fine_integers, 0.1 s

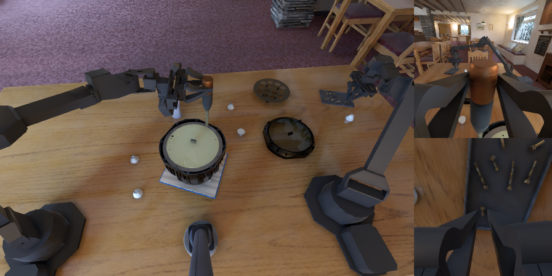R 526 -763 27, 0 0 -100, 99 -10 0, 12. L 323 -55 324, -11 -99 -8, -99 11 -2, 31. Head -6 54. Camera -87 -8 659, 58 -6 -81, -11 -99 0
52559,-76303,2708,23316,21019,43,1203,32335,-5510,32380,11752,-13322,11036,3063,-1061,9451

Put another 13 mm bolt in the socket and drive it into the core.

52558,-76302,2708,23306,21009,53,1202,32294,-5563,33688,11713,-13290,10985,2564,-1061,9451
